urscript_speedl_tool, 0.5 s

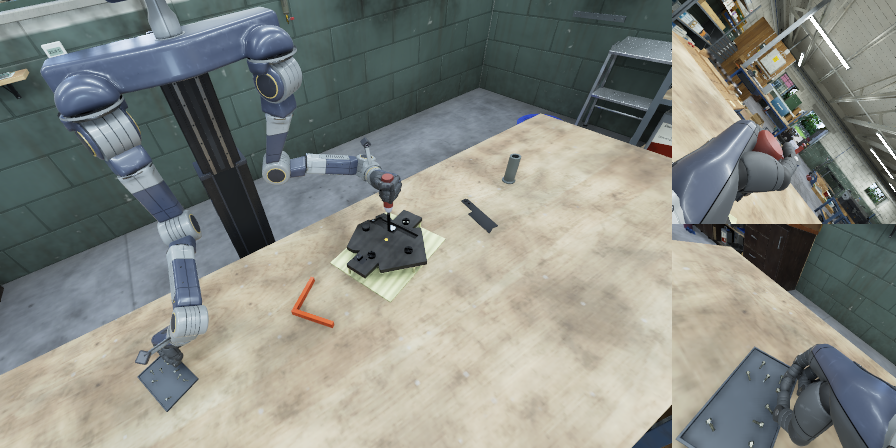R -546 806 375, -16 96 -25, -85 -1 53, 0, tips 18 39 106, 20 52 108, 7 45 63, -10 43 56, -22 42 51. L 59 578 717, -34 -11 -94, -94 11 33, 0, tips 36 -63 102, 19 -34 73, 6 -33 72, -9 -29 67, -21 -29 65. Base. Camera 829, -8 68 73, 99 12 0

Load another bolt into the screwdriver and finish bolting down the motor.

speedl(in_tool([-0.010, -0.037, -0.093, 0.38, 0.21, -0.53]), a=5) # right
rq_move(254) # right
set_thumb([0.000, 0.000, 0.000]) # right
set_index([0.000, 0.000, 0.000]) # right
set_middle([0.000, 0.000, 0.000]) # right
set_ring([0.000, 0.000, 0.000]) # right
set_little([0.000, 0.000, 0.000]) # right
speedl(in_tool([0.069, -0.015, 0.087, 0.02, -0.06, -0.14]), a=5) # left
rq_move(254) # left
set_thumb([0.000, 0.000, 0.000]) # left
set_index([0.000, 0.000, 0.000]) # left
set_middle([0.000, 0.000, 0.000]) # left
set_ring([0.000, 0.000, 0.000]) # left
set_little([0.000, 0.000, 0.000]) # left
set_base([0.000, 0.000, 0.000])
